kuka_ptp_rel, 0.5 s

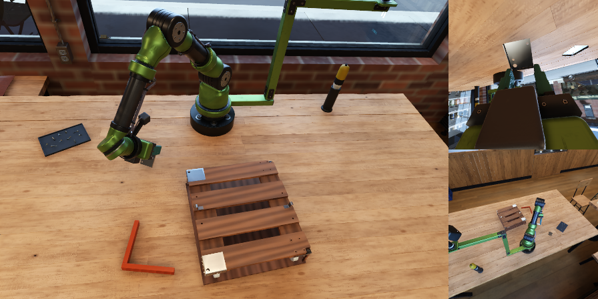R joints 43 37 3 102 -43 100 -40, 192 -220 70, -62 30 -73, -44 -90 0, 44. Camera 837 -120 778, -66 14 -74, 12 99 8

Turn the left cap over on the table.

PTP_REL {A1 -8.44, A2 9.46, A3 -4.01, A4 -3.69, A5 -21.55, A6 17.72, A7 -16.29}
GRIP(42.1)
